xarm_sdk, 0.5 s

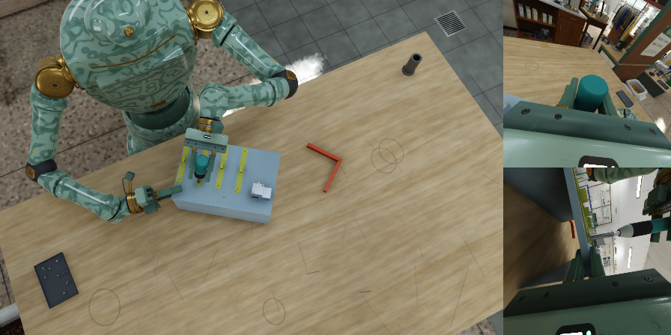R 532 -52 129, 15 99 1, -1 -1 100, 12. L 582 22 318, 76 -57 -31, -53 -82 20, 34. Base. Camera 943 8 1384, -29 13 -95, 43 90 0
right.set_servo_cartesian([531.7, -52.0, 128.7, 89.4, 0.3, 171.2])
right.set_gripper_position(95)
left.set_servo_cartesian([582.3, 22.1, 318.2, 147.8, -68.4, -2.4])
left.set_gripper_position(260)
base.move(0.0, 0.0, 0.0)

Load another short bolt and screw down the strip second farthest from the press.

right.set_servo_cartesian([531.9, -51.4, 123.2, 89.9, 0.0, 171.2])
right.set_gripper_position(2)
left.set_servo_cartesian([587.3, 30.5, 316.5, 143.5, -67.6, 1.8])
left.set_gripper_position(0)
base.move(-0.2, 0.1, 0.0)
